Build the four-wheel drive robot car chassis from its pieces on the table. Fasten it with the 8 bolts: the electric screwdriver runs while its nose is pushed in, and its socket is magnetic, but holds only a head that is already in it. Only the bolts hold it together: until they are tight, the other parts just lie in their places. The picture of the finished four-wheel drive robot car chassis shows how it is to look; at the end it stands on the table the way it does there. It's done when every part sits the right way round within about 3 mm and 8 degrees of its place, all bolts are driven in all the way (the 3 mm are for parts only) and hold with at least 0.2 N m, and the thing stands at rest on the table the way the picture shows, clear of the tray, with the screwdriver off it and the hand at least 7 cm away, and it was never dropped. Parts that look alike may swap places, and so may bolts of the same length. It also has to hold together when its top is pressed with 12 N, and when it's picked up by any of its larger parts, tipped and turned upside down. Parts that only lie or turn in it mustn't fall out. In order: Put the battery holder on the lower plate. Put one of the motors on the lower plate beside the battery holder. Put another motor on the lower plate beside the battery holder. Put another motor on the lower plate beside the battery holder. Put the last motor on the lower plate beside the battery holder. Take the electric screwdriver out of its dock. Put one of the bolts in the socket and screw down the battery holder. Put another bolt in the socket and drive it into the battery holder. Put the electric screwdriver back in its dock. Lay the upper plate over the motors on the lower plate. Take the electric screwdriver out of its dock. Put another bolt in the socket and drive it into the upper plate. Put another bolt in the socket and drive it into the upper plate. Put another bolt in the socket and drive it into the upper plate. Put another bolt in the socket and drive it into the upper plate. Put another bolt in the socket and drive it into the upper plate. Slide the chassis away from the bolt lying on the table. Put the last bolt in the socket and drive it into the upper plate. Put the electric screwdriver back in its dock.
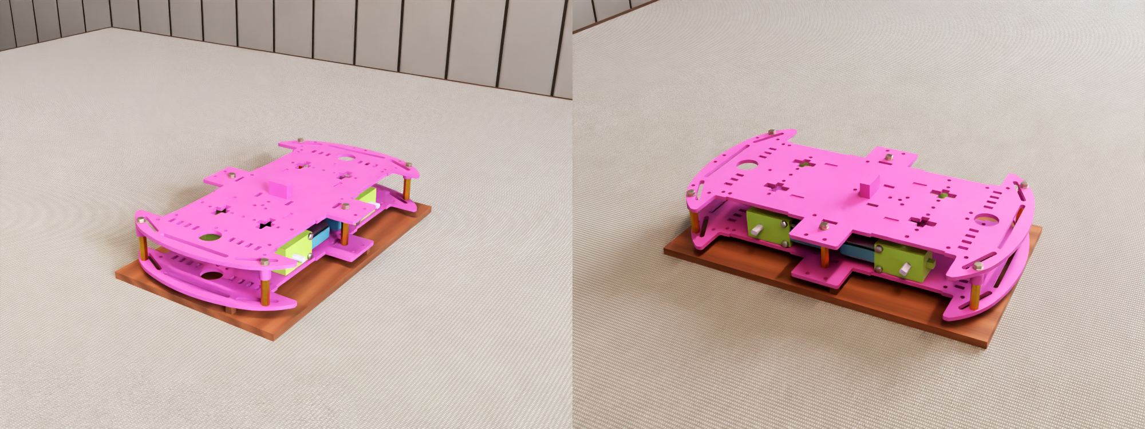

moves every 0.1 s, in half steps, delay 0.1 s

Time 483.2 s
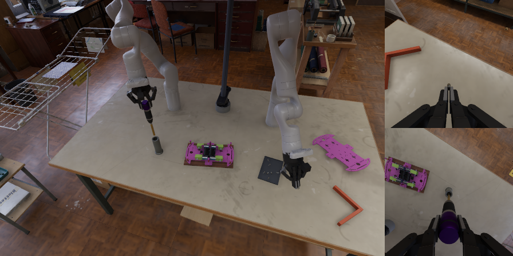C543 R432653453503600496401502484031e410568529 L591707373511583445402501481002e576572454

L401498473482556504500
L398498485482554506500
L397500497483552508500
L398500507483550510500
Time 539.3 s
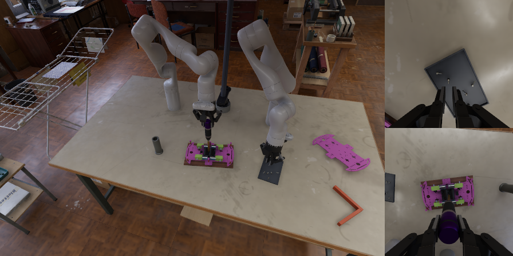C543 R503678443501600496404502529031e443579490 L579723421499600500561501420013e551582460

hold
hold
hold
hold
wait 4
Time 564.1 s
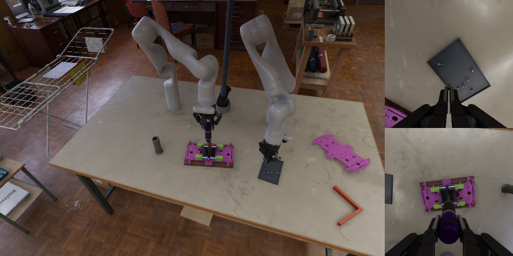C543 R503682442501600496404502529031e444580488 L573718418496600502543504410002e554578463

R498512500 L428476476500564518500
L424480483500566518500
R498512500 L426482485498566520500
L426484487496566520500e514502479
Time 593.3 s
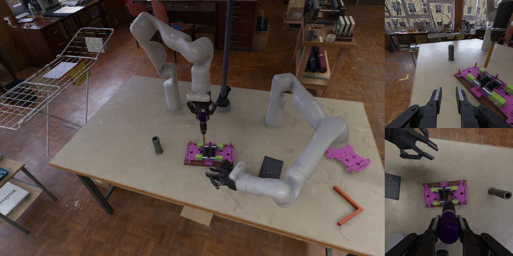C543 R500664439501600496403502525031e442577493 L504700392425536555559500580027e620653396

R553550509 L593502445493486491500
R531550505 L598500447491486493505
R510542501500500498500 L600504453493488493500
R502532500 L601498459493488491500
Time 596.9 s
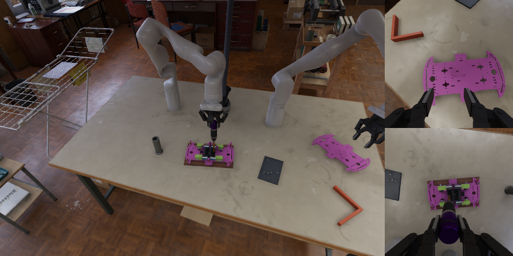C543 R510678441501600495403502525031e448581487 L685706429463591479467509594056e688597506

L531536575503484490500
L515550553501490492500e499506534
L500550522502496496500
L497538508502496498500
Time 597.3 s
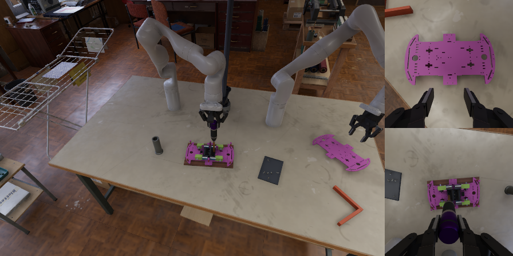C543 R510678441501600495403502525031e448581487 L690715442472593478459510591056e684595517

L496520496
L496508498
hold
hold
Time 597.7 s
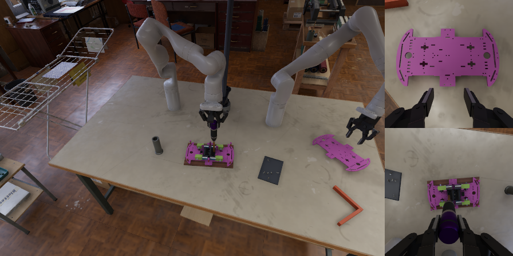C543 R510678441501600495403502525031e448581487 L689719442472594478458509590056e686597516

hold
hold
hold
hold
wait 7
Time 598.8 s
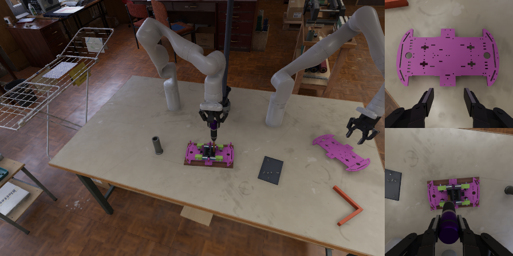C543 R510678441501600495403502525031e448581487 L689719442473594478458509590056e686597516

hold
hold
hold
hold
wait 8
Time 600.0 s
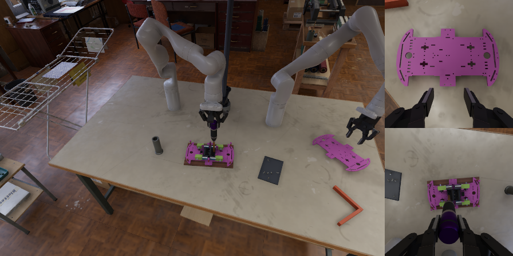C543 R510678441501600495403502525031e448581487 L689719442473594478458509590056e686597516

hold
hold
hold
hold
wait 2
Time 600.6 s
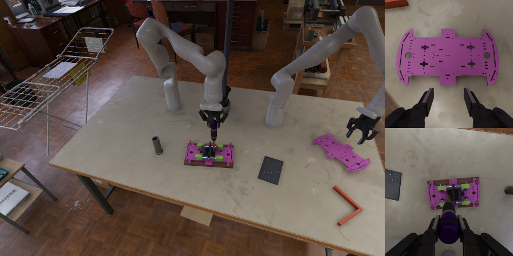C543 R510678441501600495403502525031e448581487 L689719442473594478458509590056e686597516

hold
hold
hold
hold
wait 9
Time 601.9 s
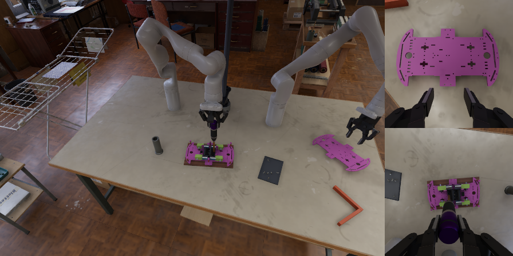C543 R510678441501600495403502525031e448581487 L689719442473594478458509590056e686597516

hold
hold
hold
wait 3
R502502500
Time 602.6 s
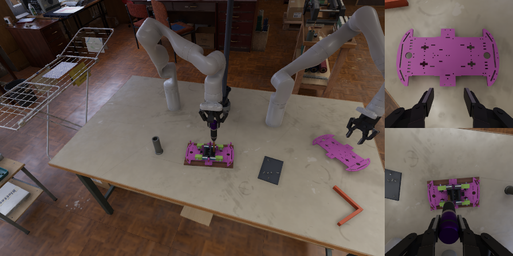C543 R510678441501600495403502525031e448581487 L689719442473594478458509590056e686597516

R502506500
R500510500
R500508500
R500504500
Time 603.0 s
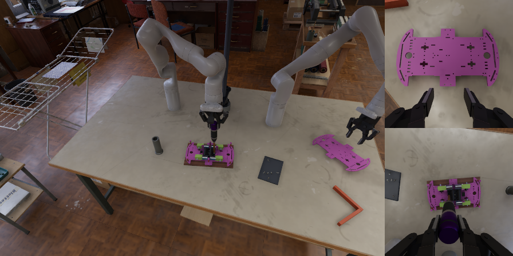C543 R510680441501600495403502525031e448582487 L689719442473594478458509590056e686597516

R500502500
hold
hold
hold
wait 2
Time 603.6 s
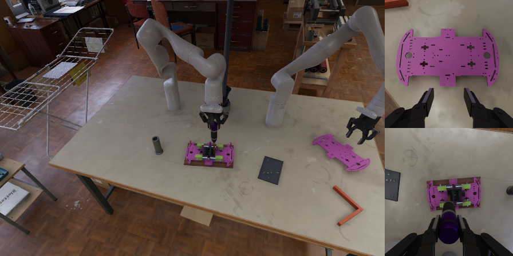C543 R510681441501600495403502525031e448582486 L689719442473594478458509590056e686597516

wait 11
R500502500
R500508500
R500512500
R500512500
R500514500
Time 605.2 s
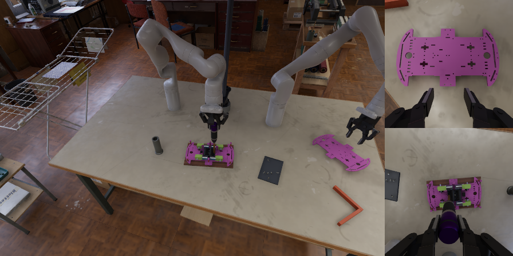C543 R510681441501600495403502525031e449582486 L689719442473594478458509590056e686597516

R500514500
R500514500
hold
hold
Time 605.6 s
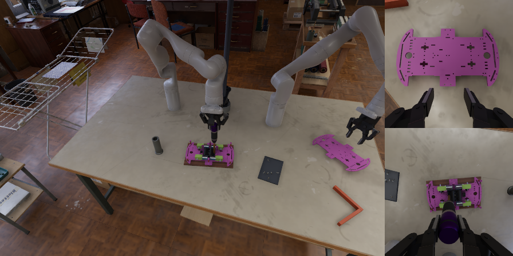C543 R510682441501600495403502525031e449582486 L689719442473594478458509590056e686597516

hold
hold
hold
R500512500
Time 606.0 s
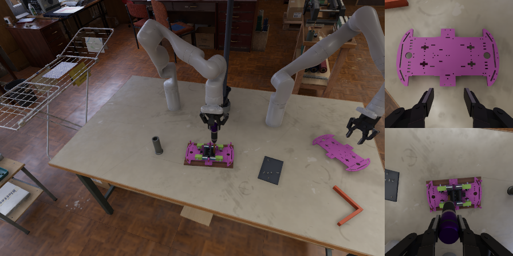C543 R510682441501600495403502525031e449582486 L689719442473594478458509590056e686597516

hold
hold
R498512500
hold
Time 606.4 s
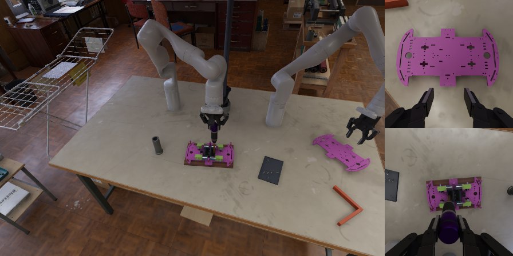C543 R510682441500600495403502525031e449582486 L689719442473594478458509590056e686597516

hold
hold
hold
hold
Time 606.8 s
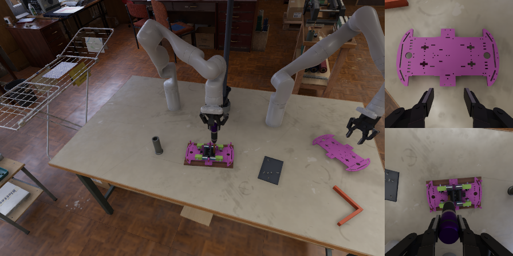C543 R510683441501600495403502525031e449582486 L689719442473594478458509590056e686597516

hold
R500512500
hold
hold
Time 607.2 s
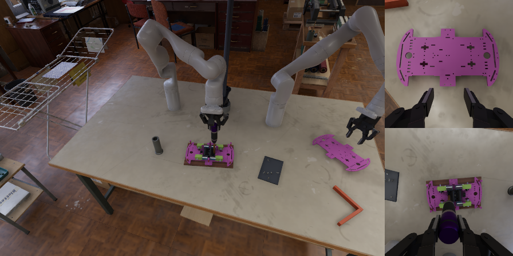C543 R510683441501600495403502525031e449582486 L689719442473594478458509590056e686597516

hold
hold
R500512500
hold
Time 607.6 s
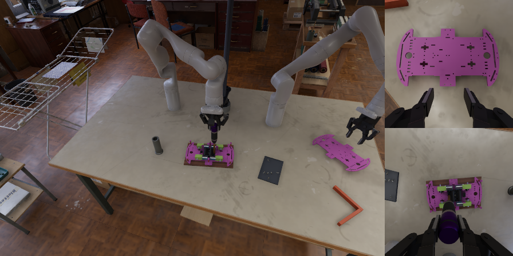C543 R510683441501600495403502525031e449582486 L689719442473594478458509590056e686597516

hold
hold
R498512500
hold
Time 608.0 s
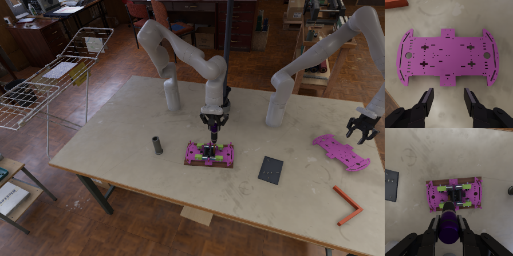C543 R510683441500600495403502525031e449583485 L689719442473594478458509590056e686597516

hold
hold
R500514500
R500508500
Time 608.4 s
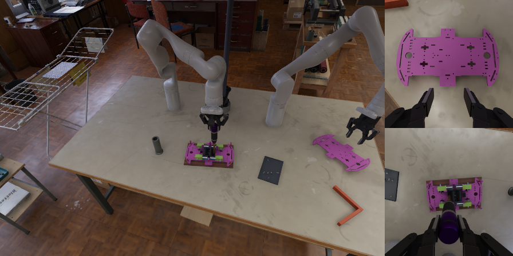C543 R510683441501600495403502524031e449583485 L689719442473594478458509590056e686597516

R500504500
R498502500500496498500
R500502500500492498500
R500502500500492500500
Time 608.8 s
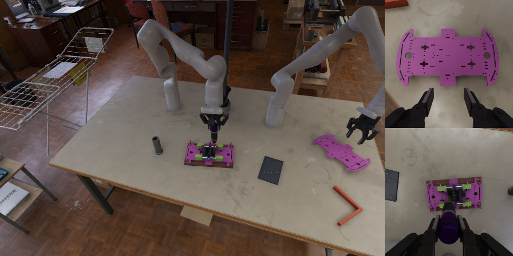C543 R510683441501600495403502524031e449582486 L689719442473594478458509590056e686597516

R502500500
R500498500
R500494500
R500490500
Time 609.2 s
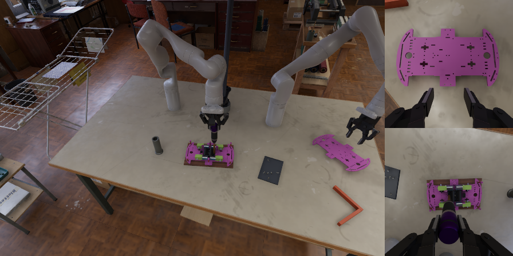C543 R510682441501600495402502521031e449582486 L689719442473594478458509590056e686597516

R500488500
R500488500
hold
hold
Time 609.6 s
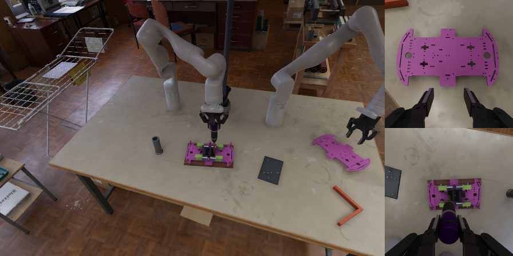C543 R510681441501600495402502521031e448582486 L689719442473594478458509590056e686597516

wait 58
R500494500
R500484500
R500472500e494498505
R502458500
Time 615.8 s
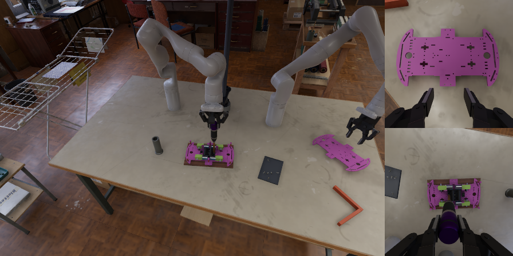C543 R510679441501600495402502521031e449582486 L689719442473594478458509590056e686597516

R494448501
R480438504500496500500
R456436506500494500500
R430438508500492500500
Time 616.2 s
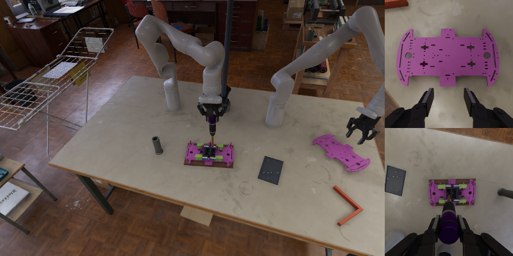C543 R507668441501600495402502519031e447579490 L689719442473594478458509590056e686597516

R413442514500490500500e440472548
R405446517500486500500
R399456517502486500500
R395468518502486500500
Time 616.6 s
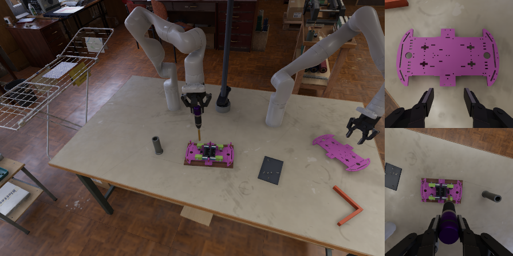C543 R489656444502600494401503510031e436573500 L689719442473594478458509590056e686597516

R391480516502486500500
R391488516500486500500e445488553
R389498516500486502500
R389504518500486502500
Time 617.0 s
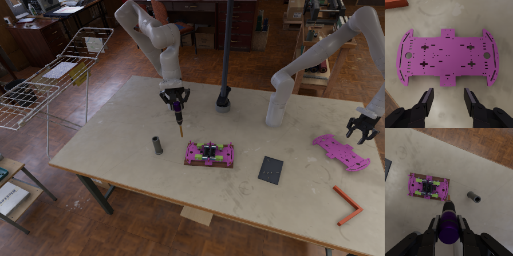C543 R466653448503600495400503500031e424569512 L689719442472594478458509590056e686597516

R389504518502486500500
R389498516502486500500e452502545
R395494516500486500500
R415506514500488502500
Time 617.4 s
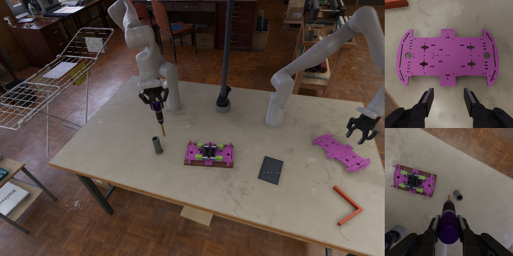C543 R443653451503600495401503489031e414568524 L689719442472594478458509590056e686597516

R437524510502492502500
R470536505
R490542501
R500538500e487508493
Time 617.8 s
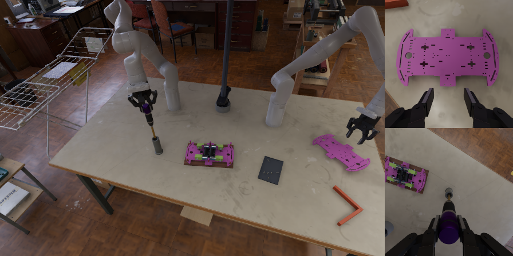C543 R432658453503600497401503484031e408569528 L689719442473594478458509590056e686597516

R500536500
R500544498
R500556500
R500562502
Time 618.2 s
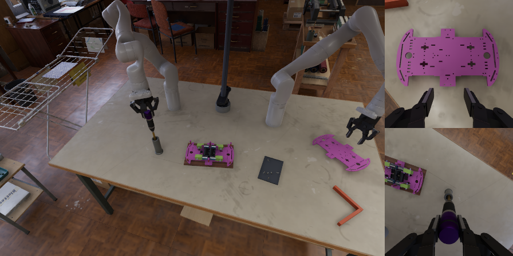C543 R432668453503600497401502485031e406571526 L689719442473594478458509590056e686597516

R502560502
R500554500
R502542500e485512487
R502528500
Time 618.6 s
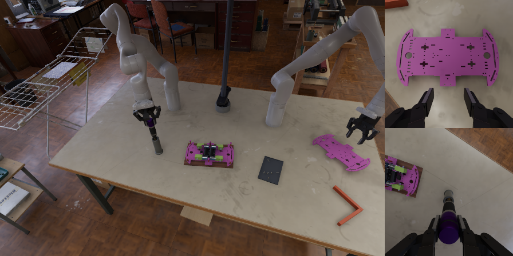C543 R432680453503600496401502485031e404573522 L689719442473594478458509590056e686597516

R500518500
hold
hold
hold
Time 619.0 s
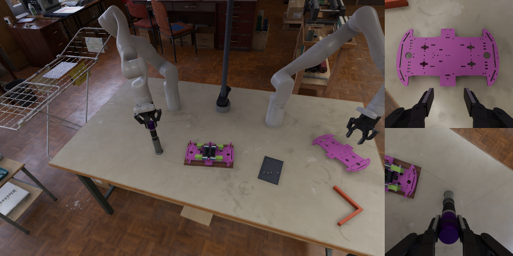C543 R432684453503600496401502485031e402575520 L689719442473594478458509590056e686597516

hold
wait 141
L500500500500500500503
R500502500 L498508498500500500503
R500508500 L493518495500500500494
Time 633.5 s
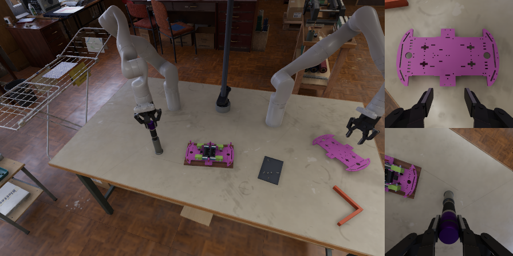C543 R432684453503600496401502485031e402575520 L689719442473594478458509590059e686597516

R500508500 L489530491
R500504500500500500518 L489536487500500500491
L487536487
R500500500498500500500 L489528491
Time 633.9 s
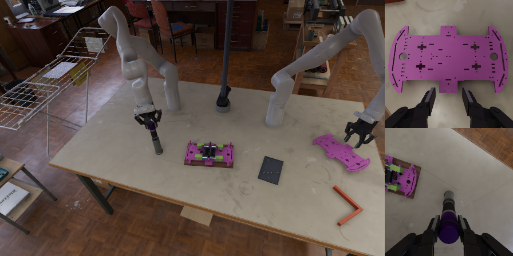C543 R432685453503600497401503485044e402575520 L687725440472593478458509590050e689599514

L495514494
hold
R500492500
R500482500500500500503 L500500500500500500460
